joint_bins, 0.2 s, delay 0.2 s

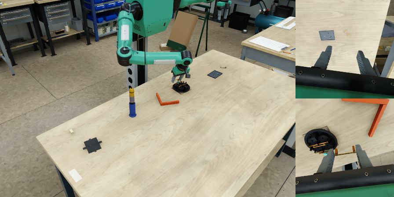R joints 60 41 -70 93 -93 100 66, 541 -218 146, -34 9 -94, -28 -96 1, 49. L joints 77 81 -55 122 -82 105 -151, 441 422 412, 9 -2 -100, 21 98 -1, 58. Torso joints 699. Base. Camera 1372 -1287 960, -58 56 -59, 69 72 0

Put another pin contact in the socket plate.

127 123 125 120 127 128 119 91 128 128 128 128 128 128 128 134 128 128 128 128
